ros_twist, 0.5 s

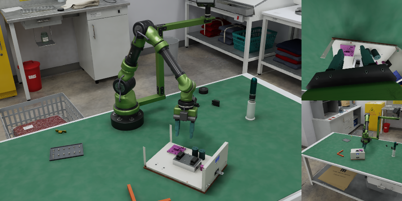R 356 117 86, 10 -12 -99, 71 71 -2, 51. Camera 1417 -569 905, -79 40 -46, 47 88 -4

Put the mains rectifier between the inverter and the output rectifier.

twist: {linear: {x: -0.153, y: 0.155, z: -0.011}, angular: {x: 0.01, y: 0.09, z: 0.54}}
gripper: {position: 0.057}
